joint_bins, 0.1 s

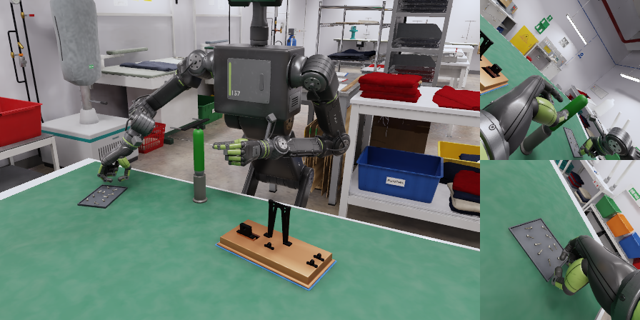R joints 17 52 -34 120 15 -98 89, 413 -341 26, 0 1 -100, 64 -77 0, 6, tips 18 32 106, 18 63 108, 6 43 74, -10 40 66, -21 39 60. L joints -34 10 -28 134 133 3 -57, 315 3 185, 46 -89 4, -87 -46 -16, 9, tips 15 -30 124, 15 -64 125, 6 -44 74, -10 -40 66, -21 -39 59. Torso joints 389. Base. Camera 1270 567 562, -83 -42 -36, -46 89 1

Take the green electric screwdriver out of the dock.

128 128 128 128 128 128 128 18 128 128 128 128 128 128 128 128 128 128 128 128 128 128 128 126 124 128 127 127 127 127 25 128 128 128 128 128 128 128 128 128 128 128 128 128 128 128 128 128 128 128
